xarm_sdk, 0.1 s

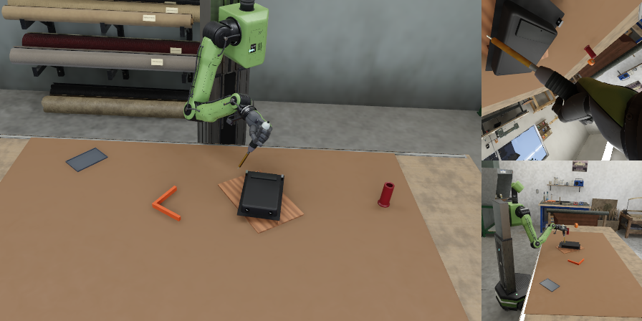R 567 -319 1022, 76 -64 11, 60 64 -48, 0, tips 35 63 103, 20 37 68, 5 37 68, -10 33 62. Base. Camera 1589 -1229 1953, -62 50 -60, 60 80 4
arm.set_servo_cartesian([567.2, -319.4, 1021.7, -77.7, 60.3, -119.3])
arm.set_gripper_position(0)
arm.move_thumb(34.7, 63.4, 103.2)
arm.move_index(20.0, 37.3, 68.0)
arm.move_middle(5.3, 36.6, 67.6)
arm.move_ring(-9.6, 33.4, 61.9)
base.move(0.0, 0.0, 0.0)

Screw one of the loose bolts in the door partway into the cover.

arm.set_servo_cartesian([591.4, -308.0, 1047.7, -81.5, 69.6, -124.4])
arm.move_thumb(33.9, 65.2, 102.2)
arm.move_index(21.0, 44.4, 57.1)
arm.move_middle(5.2, 46.5, 58.5)
arm.move_ring(-9.6, 41.3, 54.2)
